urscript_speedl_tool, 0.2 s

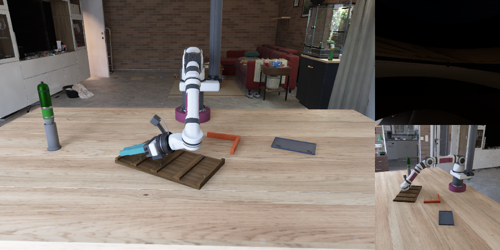R -205 381 798, -90 32 31, -32 0 -95, 15. Camera 410, 0 34 94, 100 0 0

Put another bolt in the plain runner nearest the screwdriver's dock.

speedl(in_tool([0.000, 0.000, 0.000, 0.00, 0.00, 0.00]), a=5)
rq_move(207)
